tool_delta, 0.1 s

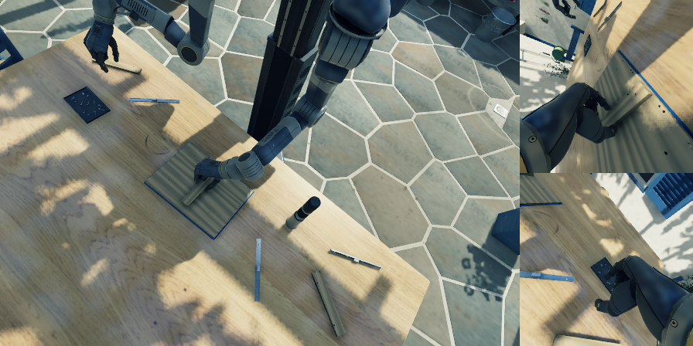R -410 778 759, -1 100 -2, -35 -2 -93, 28, tips 15 17 124, 15 77 126, 6 43 74, -10 40 66, -21 39 60. L -50 878 369, -27 92 -27, 80 6 -59, 21, tips 14 -20 124, 17 -67 126, 7 -45 64, -10 -43 57, -21 -42 52. Base. Camera 907, 15 89 42, 99 -17 0

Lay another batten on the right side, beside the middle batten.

R466469514500500495500t500500500i500500500m500500499r500500500l500500500 L492498482500500500508t501503500i499491500m500501507r500501503l500502504 B500500500
